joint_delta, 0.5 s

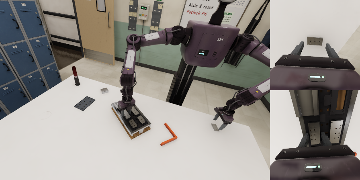R joints 49 76 -78 79 -60 -4 54, 397 -510 74, 0 0 -100, -61 80 0, 45. L joints 73 43 -116 104 -56 -20 -122, 366 180 50, 0 0 -100, -100 -1 0, 78. Torso joints 820. Base. Camera 993 -454 753, -79 -1 -61, -8 99 9

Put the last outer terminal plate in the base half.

R521533521542456500512500 L471477492458525491492500 B500500500
